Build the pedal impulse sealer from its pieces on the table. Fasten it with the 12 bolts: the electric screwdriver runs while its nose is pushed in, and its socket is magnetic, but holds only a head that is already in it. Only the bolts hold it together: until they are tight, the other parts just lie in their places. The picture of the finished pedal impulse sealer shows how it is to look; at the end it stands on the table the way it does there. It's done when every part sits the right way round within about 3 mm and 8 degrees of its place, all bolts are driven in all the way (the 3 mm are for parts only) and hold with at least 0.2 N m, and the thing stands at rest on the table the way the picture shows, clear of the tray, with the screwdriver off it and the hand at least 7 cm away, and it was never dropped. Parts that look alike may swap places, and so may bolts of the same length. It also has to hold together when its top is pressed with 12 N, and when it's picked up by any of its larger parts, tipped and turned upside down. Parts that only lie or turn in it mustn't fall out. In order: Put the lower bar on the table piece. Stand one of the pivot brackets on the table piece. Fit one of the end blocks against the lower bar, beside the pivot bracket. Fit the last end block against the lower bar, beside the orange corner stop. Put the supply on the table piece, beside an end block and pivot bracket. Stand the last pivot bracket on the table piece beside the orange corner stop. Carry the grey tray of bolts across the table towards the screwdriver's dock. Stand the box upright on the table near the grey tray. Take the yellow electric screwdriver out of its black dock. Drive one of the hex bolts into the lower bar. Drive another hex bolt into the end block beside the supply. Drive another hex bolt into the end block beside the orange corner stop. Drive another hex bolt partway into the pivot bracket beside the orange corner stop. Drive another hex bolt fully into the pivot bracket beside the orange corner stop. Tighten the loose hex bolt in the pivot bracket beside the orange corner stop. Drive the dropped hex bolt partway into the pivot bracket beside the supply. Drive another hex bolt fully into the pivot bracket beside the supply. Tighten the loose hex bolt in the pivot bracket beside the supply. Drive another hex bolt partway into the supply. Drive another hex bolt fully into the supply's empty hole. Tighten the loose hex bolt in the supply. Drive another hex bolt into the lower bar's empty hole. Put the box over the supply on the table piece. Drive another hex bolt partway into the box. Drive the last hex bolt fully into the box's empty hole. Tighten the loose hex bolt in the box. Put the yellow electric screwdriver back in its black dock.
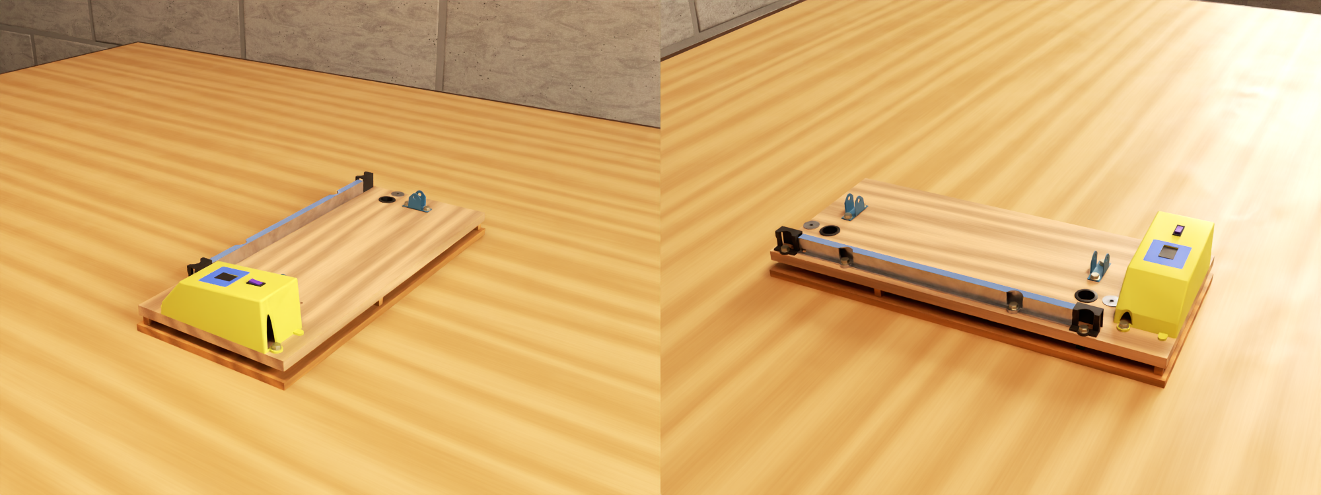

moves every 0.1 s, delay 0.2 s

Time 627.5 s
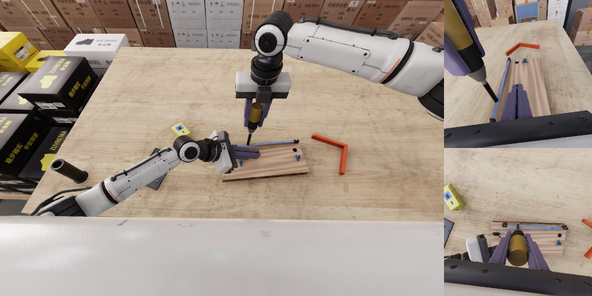C559 R526609338500600499600500498034e589541298 L534636325585549520523501403002e418597264

L503509500500500498500
R500499500
R500497500 L499503500
R500493500
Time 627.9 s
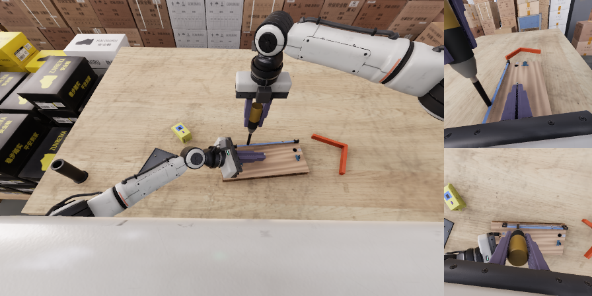C559 R526609338500600499600500498034e589541298 L538640325588542522524500403002e422599263

R500488499
R501486499
R501487499 L499502500
R503483498500498500500 L499500500
